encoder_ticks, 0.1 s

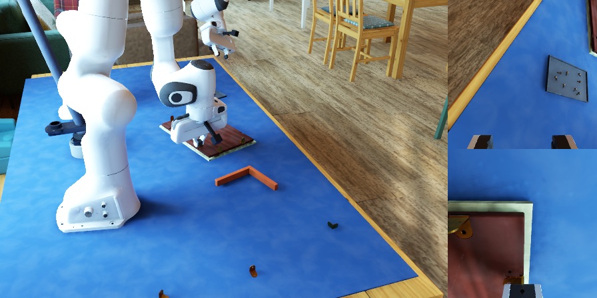R joints 26 15 15 157 40 6 70, 362 -135 42, -5 14 -99, -94 -34 -1, 0. L joints -36 37 14 101 32 68 -95, 638 503 120, -4 -68 -73, -78 -43 45, 50. Camera 60 -1442 758, 25 84 -49, 96 -29 -2
2342,2220,2214,3835,2501,2121,2849,0,1635,2470,2207,3197,2409,2821,971,50

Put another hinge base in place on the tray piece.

2341,2220,2215,3836,2502,2122,2848,0,1575,2528,2205,3108,2392,2919,878,50
